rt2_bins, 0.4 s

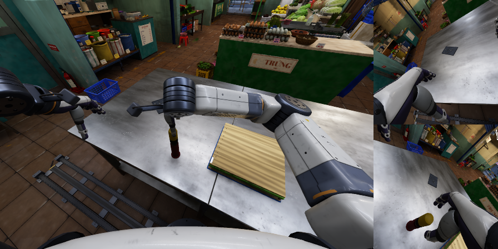R 448 58 232, 0 0 -100, 97 26 0, 69, tips 15 5 125, 24 89 125, 6 89 125, -10 40 66, -21 39 60. L 429 330 267, 0 0 -100, -100 0 0, 96, tips 15 12 123, 21 -106 124, 4 -106 125, -13 -107 122, -28 -104 102. Base. Head 0 48. Camera 129 0 589, 67 0 -74, 0 -100 0

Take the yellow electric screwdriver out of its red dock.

0 129 127 116 130 128 128 70 128 128 128 128 128 128 128 128 128 128 128 128 128 128 128 128 128 128 128 128 128 0 128 128 128 128 128 128 128 128 128 128 128 128 128 128 128 128 128 128 128 128
